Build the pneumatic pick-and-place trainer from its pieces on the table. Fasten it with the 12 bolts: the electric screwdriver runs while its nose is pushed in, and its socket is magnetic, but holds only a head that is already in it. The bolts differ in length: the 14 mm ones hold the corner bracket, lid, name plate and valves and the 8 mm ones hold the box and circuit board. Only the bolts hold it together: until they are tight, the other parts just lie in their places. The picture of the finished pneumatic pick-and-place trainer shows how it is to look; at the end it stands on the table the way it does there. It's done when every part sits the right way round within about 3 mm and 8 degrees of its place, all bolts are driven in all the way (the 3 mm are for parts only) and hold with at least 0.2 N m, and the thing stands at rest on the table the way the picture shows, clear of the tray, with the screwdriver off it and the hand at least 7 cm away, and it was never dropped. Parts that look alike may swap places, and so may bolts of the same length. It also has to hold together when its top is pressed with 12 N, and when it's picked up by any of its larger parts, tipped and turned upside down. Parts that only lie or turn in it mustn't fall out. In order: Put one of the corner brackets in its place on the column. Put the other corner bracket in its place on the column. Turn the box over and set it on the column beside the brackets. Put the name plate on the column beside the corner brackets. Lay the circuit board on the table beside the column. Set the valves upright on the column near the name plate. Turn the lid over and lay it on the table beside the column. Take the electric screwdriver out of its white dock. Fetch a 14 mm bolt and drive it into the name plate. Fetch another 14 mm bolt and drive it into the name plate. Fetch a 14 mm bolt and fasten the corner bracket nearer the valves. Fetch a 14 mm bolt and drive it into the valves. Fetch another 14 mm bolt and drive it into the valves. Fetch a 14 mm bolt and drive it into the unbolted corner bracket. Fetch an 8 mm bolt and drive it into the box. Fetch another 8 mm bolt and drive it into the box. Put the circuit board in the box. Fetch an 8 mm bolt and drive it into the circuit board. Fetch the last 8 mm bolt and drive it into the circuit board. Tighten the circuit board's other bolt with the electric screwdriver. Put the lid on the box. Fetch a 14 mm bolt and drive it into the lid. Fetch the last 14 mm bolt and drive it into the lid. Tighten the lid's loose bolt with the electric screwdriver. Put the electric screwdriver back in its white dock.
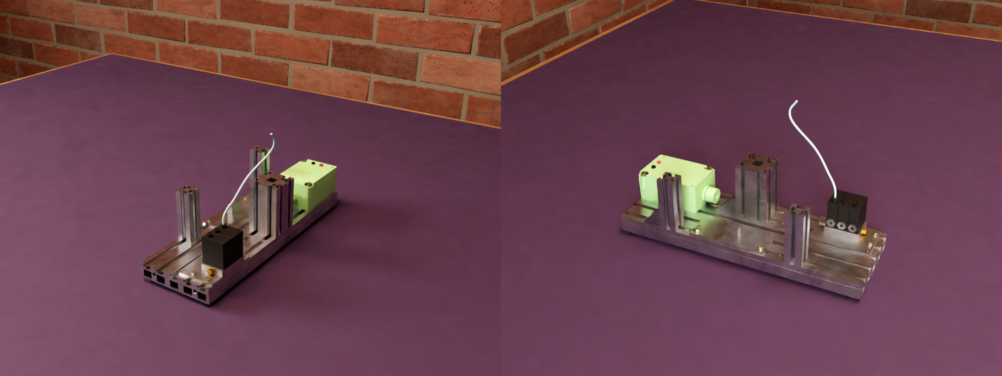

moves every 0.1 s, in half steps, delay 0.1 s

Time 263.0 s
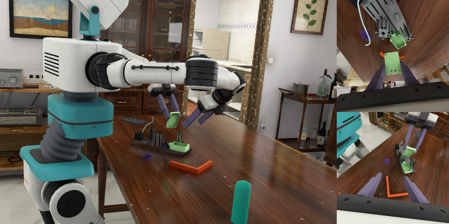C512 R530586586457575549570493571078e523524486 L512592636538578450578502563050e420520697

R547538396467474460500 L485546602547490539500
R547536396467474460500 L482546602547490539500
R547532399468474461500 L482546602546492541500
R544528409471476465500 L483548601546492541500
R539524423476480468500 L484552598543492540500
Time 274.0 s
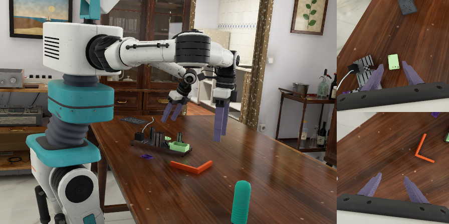C512 R550584543500600499535501594078e516509477 L507607687467590529566500575065e458522663

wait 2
Le495508506
Le493518510
Le492522509
Le493522508
Le494524505
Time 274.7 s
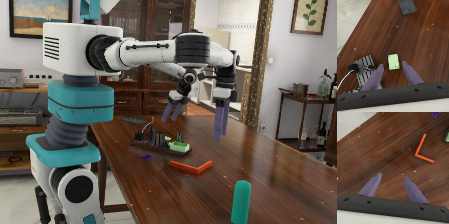C512 R550584544500600499535501594078e515509477 L507606687468590529566500575065e456526665

Le494524505
Le494522502
Le493524500
Le494522499
hold
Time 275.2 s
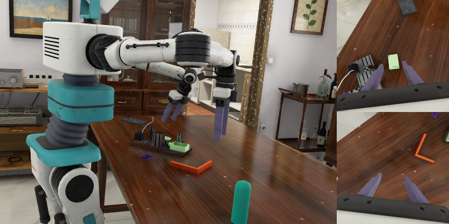C512 R550584543500600499535501594078e516508477 L507606687468590529566500575065e455533665

hold
hold
hold
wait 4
Re502510499
hold
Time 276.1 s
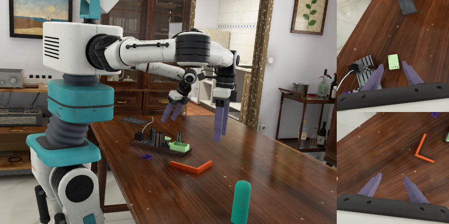C512 R550584544500600499535501594078e516509477 L507607687467590529566499575065e455533665

Re500518497
hold
Re500520497
hold
Re500518500
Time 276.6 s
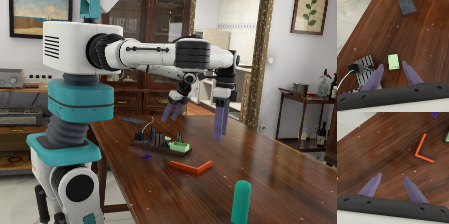C512 R550584544500600499535501594078e516513476 L507607687467590529566499575065e455533665

hold
Re500516500
Le501494494
R500500500e502506499
Le501496494
